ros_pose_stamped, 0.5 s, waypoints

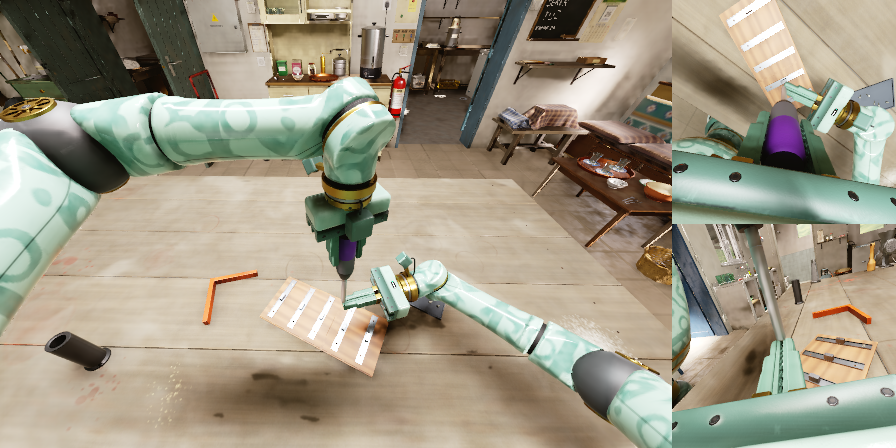R 410 -18 876, -26 96 -6, 96 26 0, 2. L 408 -8 1048, -1 0 -100, 43 -90 -1, 33. Base. Camera 163 2 1345, 73 2 -68, 2 -100 0
right_pose: {position: {x: 0.4101, y: -0.0180, z: 0.8765}, orientation: {x: -0.443, y: -0.579, z: -0.415, w: 0.545}}
right_gripper: {position: 0.0015}
left_pose: {position: {x: 0.4083, y: -0.0084, z: 1.0475}, orientation: {x: -0.975, y: -0.222, z: 0.004, w: 0.002}}
left_gripper: {position: 0.0334}
base: {forward: 0.0000, left: 0.0000, turn_left: 0.000}

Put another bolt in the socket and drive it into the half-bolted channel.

right_pose: {position: {x: 0.4097, y: -0.0190, z: 0.8783}, orientation: {x: -0.428, y: -0.564, z: -0.428, w: 0.562}}
right_gripper: {position: 0.0037}
left_pose: {position: {x: 0.4081, y: -0.0085, z: 1.0452}, orientation: {x: -0.975, y: -0.222, z: 0.003, w: -0.002}}
left_gripper: {position: 0.0234}
base: {forward: 0.0000, left: -0.0001, turn_left: 0.000}
